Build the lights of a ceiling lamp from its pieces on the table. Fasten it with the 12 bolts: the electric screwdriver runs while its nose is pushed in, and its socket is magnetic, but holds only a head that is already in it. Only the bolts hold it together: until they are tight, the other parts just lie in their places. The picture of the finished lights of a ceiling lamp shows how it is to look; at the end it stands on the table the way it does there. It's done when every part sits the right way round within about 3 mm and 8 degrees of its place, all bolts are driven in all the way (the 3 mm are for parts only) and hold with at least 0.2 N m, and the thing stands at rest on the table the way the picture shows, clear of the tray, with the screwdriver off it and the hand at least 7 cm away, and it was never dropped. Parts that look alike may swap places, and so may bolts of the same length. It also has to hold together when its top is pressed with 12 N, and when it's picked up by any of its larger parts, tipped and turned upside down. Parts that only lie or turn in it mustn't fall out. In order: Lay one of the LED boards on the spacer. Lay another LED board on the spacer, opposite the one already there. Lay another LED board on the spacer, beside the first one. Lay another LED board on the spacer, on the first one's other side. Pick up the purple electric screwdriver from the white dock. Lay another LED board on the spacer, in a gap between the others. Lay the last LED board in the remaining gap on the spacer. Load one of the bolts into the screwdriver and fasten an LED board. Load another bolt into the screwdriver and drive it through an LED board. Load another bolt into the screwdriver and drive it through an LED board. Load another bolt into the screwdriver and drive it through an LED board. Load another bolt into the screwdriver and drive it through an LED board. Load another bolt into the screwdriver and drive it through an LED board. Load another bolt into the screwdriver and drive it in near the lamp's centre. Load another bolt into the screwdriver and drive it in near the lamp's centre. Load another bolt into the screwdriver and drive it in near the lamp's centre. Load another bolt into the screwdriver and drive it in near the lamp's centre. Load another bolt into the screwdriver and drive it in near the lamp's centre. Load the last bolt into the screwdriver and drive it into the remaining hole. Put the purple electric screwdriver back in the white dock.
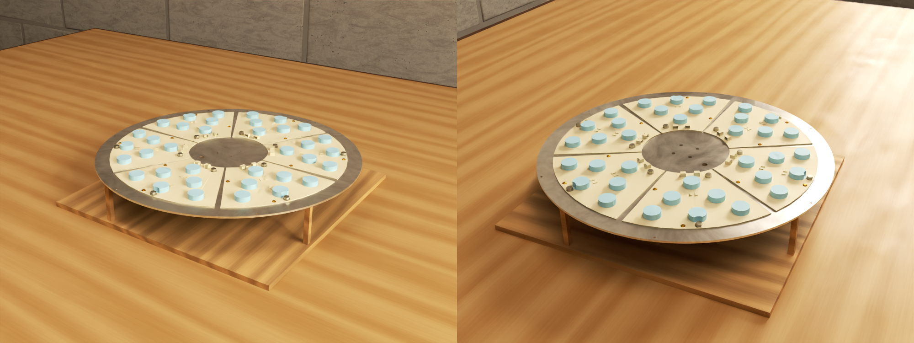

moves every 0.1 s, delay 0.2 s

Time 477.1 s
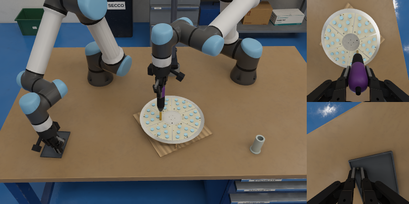C545 R398751428516599494407517534010 L512698465501600499464500407035

hold
L500505500
hold
hold
hold
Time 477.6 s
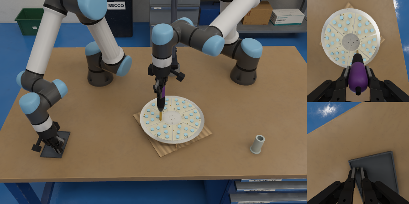C545 R398751428516599494407517534010 L512698465501600499465500406035

hold
hold
hold
hold
hold
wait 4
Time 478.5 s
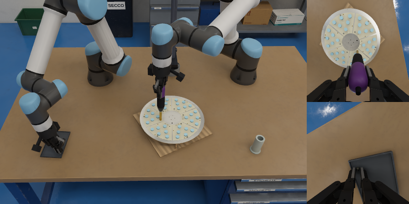C545 R398751428516599494407517534010 L512698465501600499464500407035

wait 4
L500504500
L500501500
L500500501499499501500
L500499501499498501500
L500499500500498500500
